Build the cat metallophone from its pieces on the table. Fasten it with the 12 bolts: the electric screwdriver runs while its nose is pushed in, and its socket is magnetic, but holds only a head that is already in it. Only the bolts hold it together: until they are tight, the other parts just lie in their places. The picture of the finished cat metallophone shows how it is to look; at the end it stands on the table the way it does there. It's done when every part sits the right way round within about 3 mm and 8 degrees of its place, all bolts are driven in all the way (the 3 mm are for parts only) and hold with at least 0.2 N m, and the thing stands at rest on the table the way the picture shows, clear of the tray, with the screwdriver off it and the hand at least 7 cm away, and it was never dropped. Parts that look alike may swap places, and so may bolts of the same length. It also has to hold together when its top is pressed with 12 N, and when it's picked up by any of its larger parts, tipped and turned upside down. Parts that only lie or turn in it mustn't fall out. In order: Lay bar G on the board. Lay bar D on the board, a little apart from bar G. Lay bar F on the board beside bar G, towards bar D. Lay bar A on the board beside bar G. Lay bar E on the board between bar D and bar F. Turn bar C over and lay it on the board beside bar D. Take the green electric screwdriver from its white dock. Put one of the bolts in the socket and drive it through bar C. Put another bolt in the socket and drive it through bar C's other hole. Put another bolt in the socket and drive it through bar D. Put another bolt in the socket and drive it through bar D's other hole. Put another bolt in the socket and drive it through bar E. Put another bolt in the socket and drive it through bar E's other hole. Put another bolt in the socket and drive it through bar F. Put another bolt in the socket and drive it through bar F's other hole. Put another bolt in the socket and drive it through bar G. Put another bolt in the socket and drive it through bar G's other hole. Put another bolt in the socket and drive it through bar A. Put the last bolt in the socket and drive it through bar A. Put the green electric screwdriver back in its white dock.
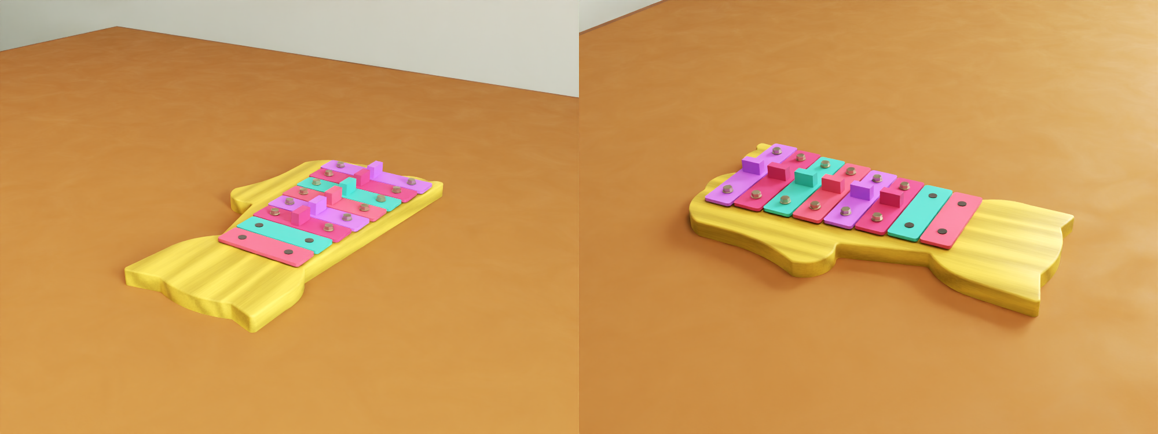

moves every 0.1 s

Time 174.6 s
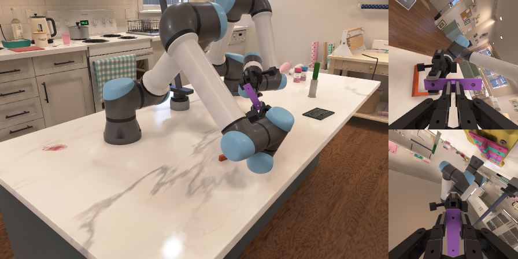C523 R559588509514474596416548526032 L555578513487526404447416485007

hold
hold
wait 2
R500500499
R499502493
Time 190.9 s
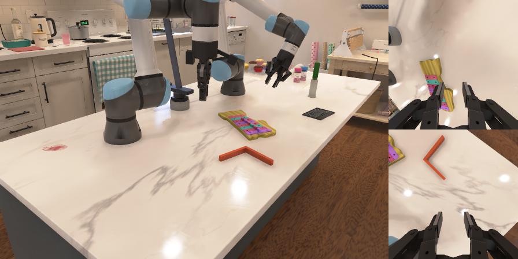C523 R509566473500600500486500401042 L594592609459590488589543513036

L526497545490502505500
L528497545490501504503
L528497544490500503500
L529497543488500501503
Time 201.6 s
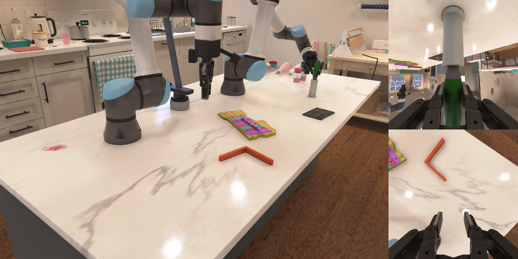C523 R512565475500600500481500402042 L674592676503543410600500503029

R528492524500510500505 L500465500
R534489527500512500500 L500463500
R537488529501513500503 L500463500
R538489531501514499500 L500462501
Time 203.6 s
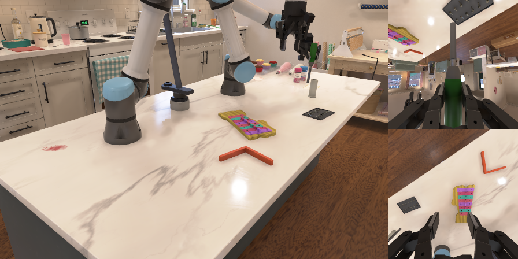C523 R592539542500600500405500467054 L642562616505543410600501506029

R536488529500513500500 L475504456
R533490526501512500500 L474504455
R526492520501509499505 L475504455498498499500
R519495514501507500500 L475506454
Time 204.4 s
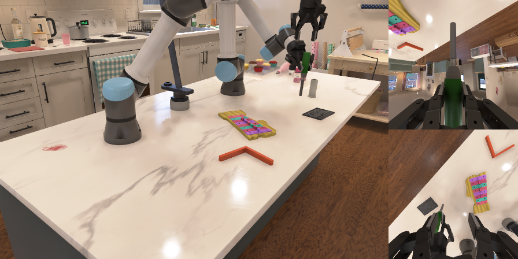C523 R609534556500600500401500489055 L621567576509543410600500510029

L477507456
L479505460498499500500
L482504466
L487503475
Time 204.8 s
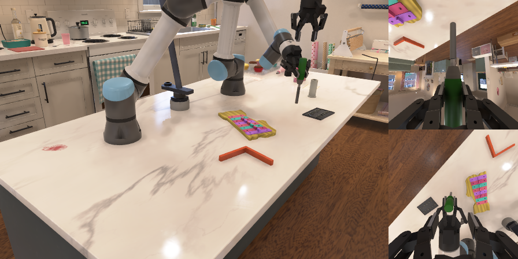C523 R609534556500600500401500489055 L611570559510543410599501511029

L492502484
hold
hold
hold
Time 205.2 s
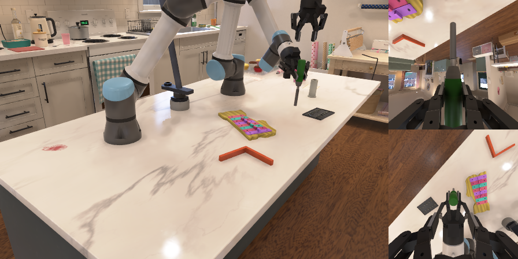C523 R609534556500600500401500489055 L609570555510542410599501511029

hold
R500500500 L500499499
hold
L500500500
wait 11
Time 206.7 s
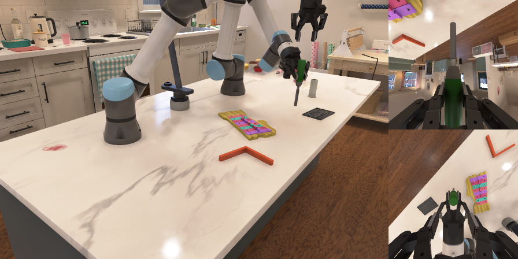C523 R609534556500600500401500488055 L609570555510542410599500511029

R500504500
R500510500
R499521500
R499531500499500500496
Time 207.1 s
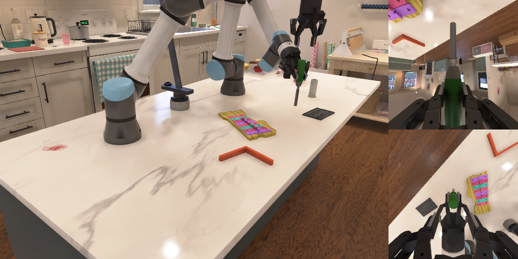C523 R609539556500600500401500488055 L609570555510542410599500511029

R500535500
R500534501500500500494
R499530500
R499525500
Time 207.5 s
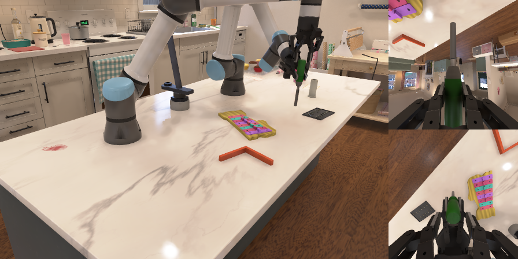C523 R609553556499600500401499489048 L609570555510542410599500511029

R500520500
R500514500
R499508499
hold
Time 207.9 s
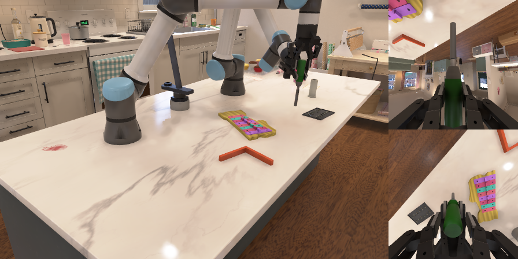C523 R609560556500600500401500489048 L609570555510542410599500511029

R500500500
R500500501500500500460
R500500500500500500460
R500500500500500500460
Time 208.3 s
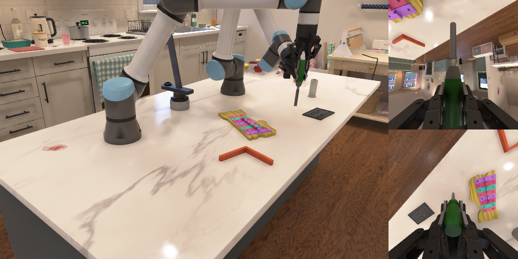C523 R609560556500600500401500488029 L609570554510542410599501511029

R500500500500500500471
hold
hold
hold
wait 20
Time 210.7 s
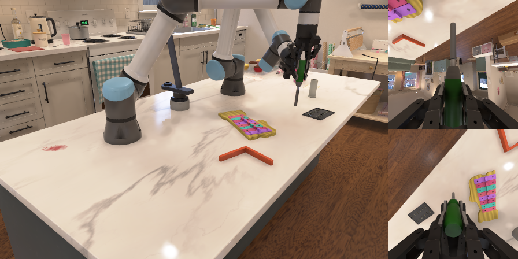C523 R609560556500600500401500488029 L609570554510542410599500511029

hold
hold
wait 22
L500499500500500500529
hold
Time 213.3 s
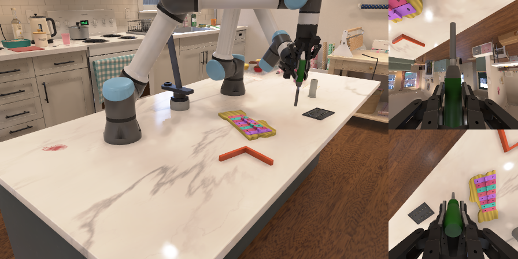C523 R609560556500600500401500488029 L609570554510542410599500511034

L500500501
hold
R500499500
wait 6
R497499498500498500500 L500498503
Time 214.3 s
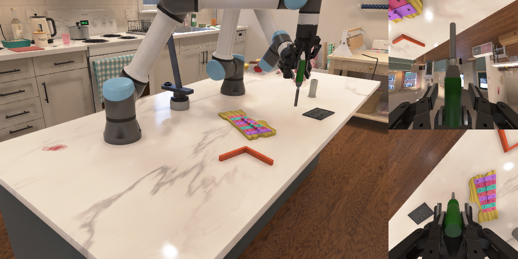C523 R609560556500600500401500488029 L609570555510542410599500511058

R494497495500495500500 L500495509
R488495492500491500500 L499491520501499500500
R483495488500487500500 L498487530501499500495
R479493486500484500500 L504492534504497502500
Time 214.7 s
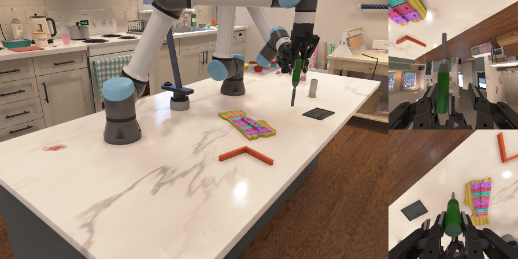C523 R603559551500600500404500472029 L609566565511543410599500512052

R478492485500483500500 L514503534508494504489
R477491484500482500500 L521515529512491506500
R478492484500483500500 L524523519514490507494
R478492484500483500500 L526527514515489507500
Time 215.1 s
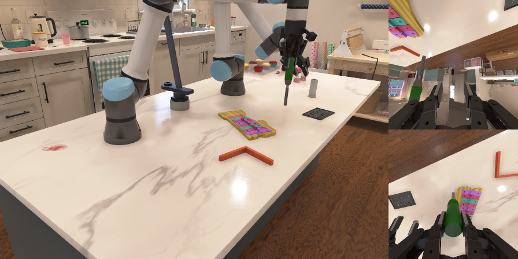C523 R593555544501600500415500448029 L618573576517558421596507526041

R478492485500483501500 L526528513515489506494
R478492485500483501500 L525528513515489506500
R478492484500483500500 L525528513515488506493
R478492485500483500500 L525527512514488506500
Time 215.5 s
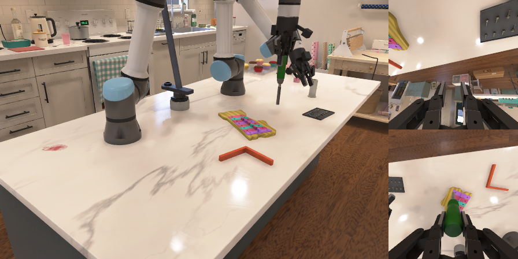C523 R583552538500600501432500427029 L629585581522575438590509543028

R478492484499483500500 L525528512514489506494
R478492483500483501500 L525528513515489506500
R478491483500483501500 L525528513515489506494
R478492484500483500500 L525528512514489506500
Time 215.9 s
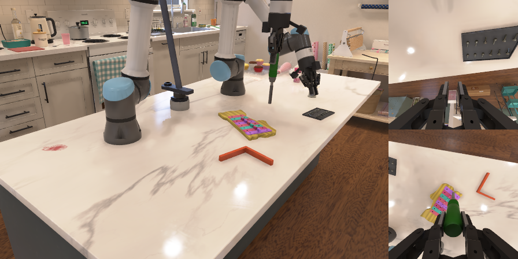C523 R573549530500600500453500412029 L640598587522588459581507558017

R477493485500483500500 L526527512514489506494
R477493484500483500500 L527529511514489506500
R478493484500483500500 L525532510513490505500
R479493484500483501500 L520533506510492504500
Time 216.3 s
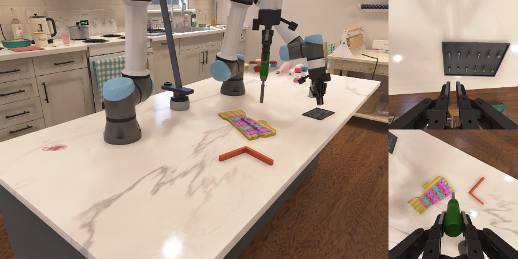C523 R563546523500600501478501402029 L651611592518596479571502570011

R478492484499483501500 L514532501506495502500
R478492485499483500500 L508526498
R479492485500483500500 L503518498501500499503
R482495487500486501500 L501509499500500499500
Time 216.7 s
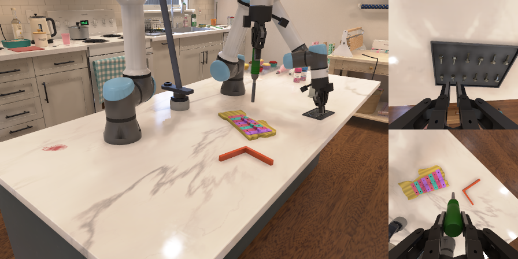C523 R554543516499600501504501400029 L654621591517597484569500572015

R486496490500490500500 L500504500
R492497494500494500500 L500501500500500500496
L500500500
R500499500
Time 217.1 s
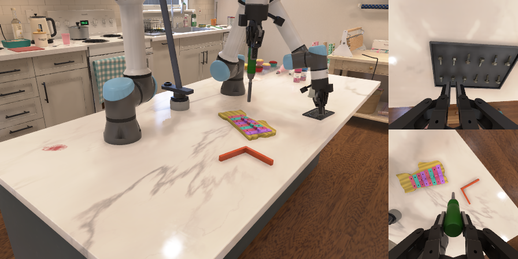C523 R551543514499600501512501401029 L654621591517597484569500572010

hold
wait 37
L500501500
L501502500
L501503499
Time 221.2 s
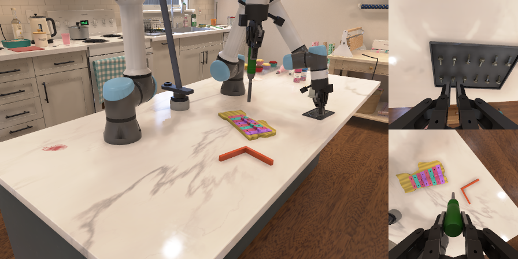C523 R551543514499600500512501401029 L654622591517597484569500572010

L501504499
L501505499
L501504499
L500503499
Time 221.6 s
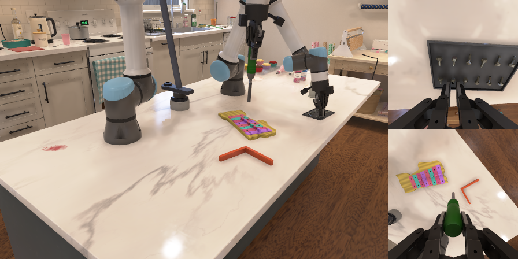C523 R551543514499600500512501401029 L655624591517597484569500572010

hold
hold
L500500500500501500490
hold
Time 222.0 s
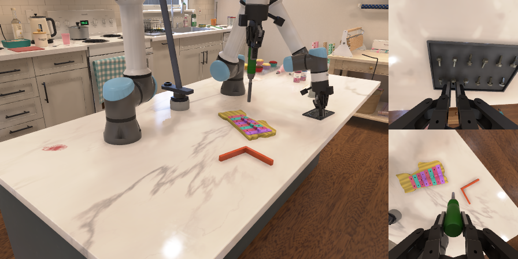C523 R551543514499600501512501401029 L655624591517597484570500572003

hold
hold
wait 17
L500499500
L500494500
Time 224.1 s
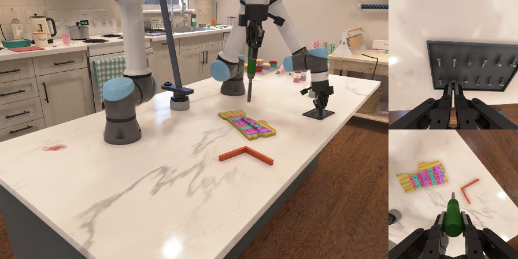C523 R551543514499600501512501401029 L655624591517597484570500572003

L500487500
L499477499500498502500
L497468498500496504500
L494469496500493508500
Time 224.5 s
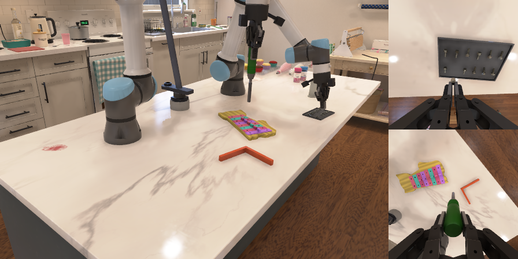C523 R551543514499600501512501401029 L654612590514598484567503575003

L490478494500491512500
L489486493501489514500
L488491493501488515500
L487495493500488515500
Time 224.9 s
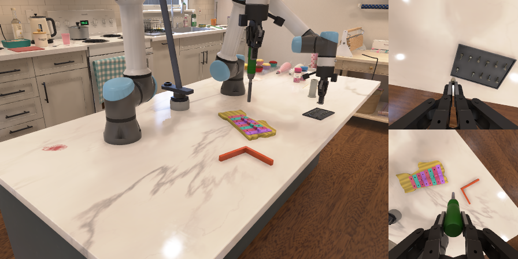C523 R551543514499600500512501401029 L649607587497599485551514585003

L488497493500489515500
L488499493500489515500
L488500493500489515500
L489500492500488515500
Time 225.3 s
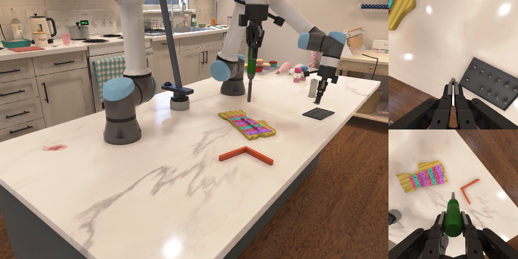C523 R551543514499600500512501401029 L643606584478596483532523592003

L489500492500488514500
L489501492500489514500
L489501492500489515500
L488501493500488515500
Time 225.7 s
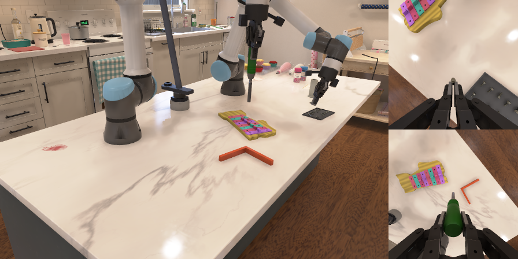C523 R551543514499600500512501401029 L638606580461590478509527596003

L488501493500488514500
L489500493500489514500
L489499493500489515500
L489499492500488515500
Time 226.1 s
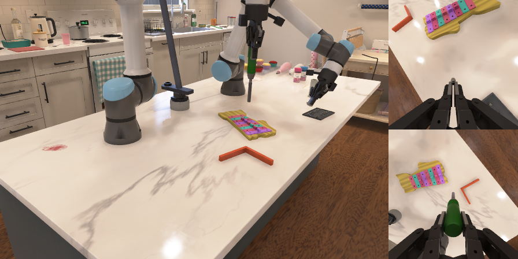C523 R551543514499600500512501401029 L634606577449581471489527596003

L489500492500488514500
L489500492500489514500
L489500492500489514500
L489500492500488514500
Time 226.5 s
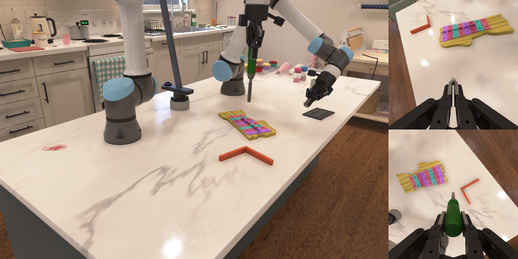C523 R551543514499600500512501401029 L629606574439569462467521592003

L489500493499488514500
L490500493499488514500
L490500493500489515500
L490499493500489514500
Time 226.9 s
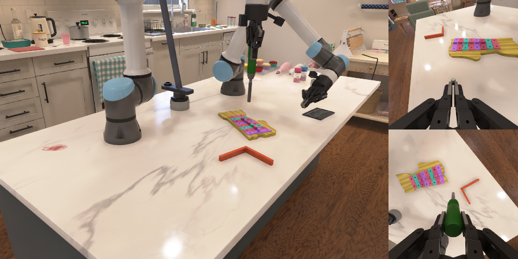C523 R551543514499600501512501401029 L624606570433556450448512584003

L490500493500489513500
L492500494500491511500
L494500495500493509500
L496500497500496505500
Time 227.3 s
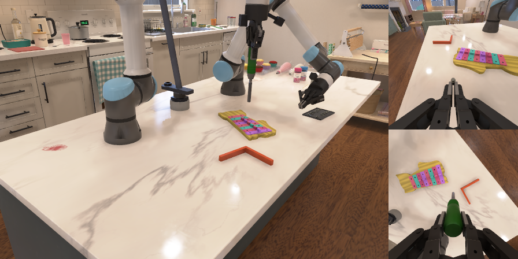C523 R551543514499600501512501401029 L620606567432544441434501576003

hold
hold
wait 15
R502500501
R507500505
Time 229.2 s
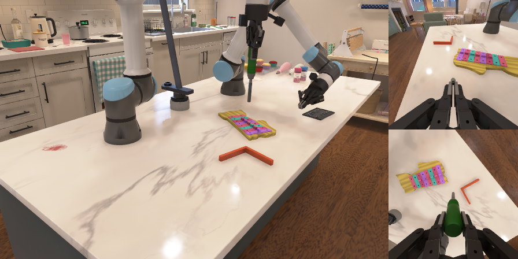C523 R551543514499600501512501401029 L620606567432543440434501575003

R514501512
R523501518
R530502522
R536503526
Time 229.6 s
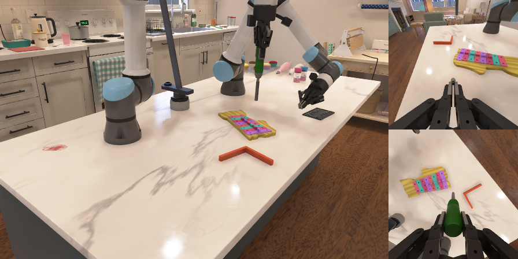C523 R561543521499600500511500401029 L620606567432543440434501575003

R539504529
R539504530
R538503529
R537503529
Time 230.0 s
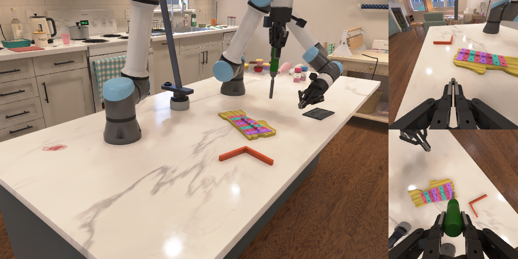C523 R578545534499600500511500401029 L620606567432543440434501575003

R538503529
R537504529
R538504530
R539504528
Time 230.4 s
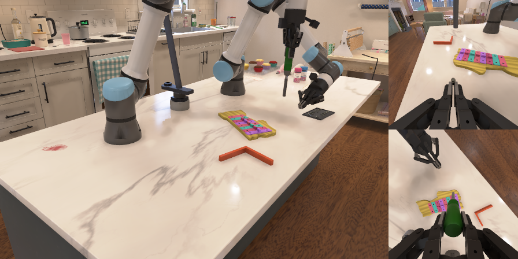C523 R595547548499600500511500401029 L620606567432543440434501575003

R540504528500500500500
R539504529
R536506528
R532512524
